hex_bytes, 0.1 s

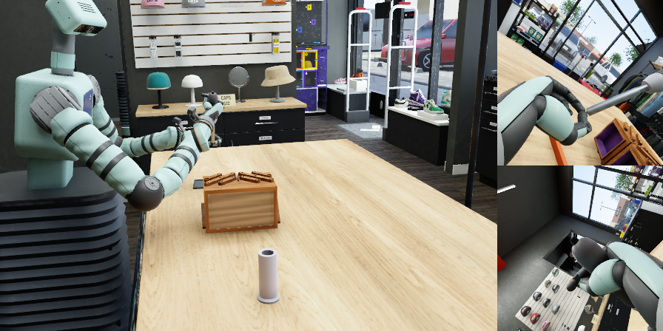R -140 192 1562, -38 -55 74, 92 -11 39, 0, tips 11 48 97, 18 24 96, 5 36 64. L -131 368 1607, 34 7 -94, -94 0 -34, 0, tips 15 -34 90, 16 -44 92, 5 -36 59. Base. Camera 543, -1 27 96, 100 3 0

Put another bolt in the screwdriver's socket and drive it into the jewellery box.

7ED8148297837C9802FFF800800800800800800800800800800800800800800800FFF800800800800800800800800800800800800
